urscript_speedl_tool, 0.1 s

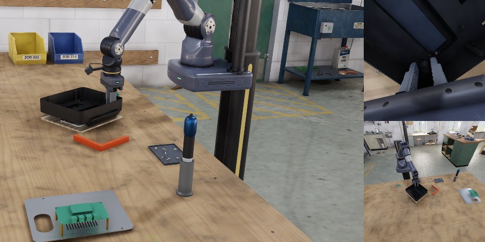R -224 614 1853, 0 100 1, -49 0 87, 27. Base. Camera 664, 3 33 94, 100 -8 0

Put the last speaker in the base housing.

speedl(in_tool([0.000, -0.001, 0.017, 0.00, 0.00, 0.00]), a=5)
rq_move(255)
set_base([0.000, 0.000, 0.00])
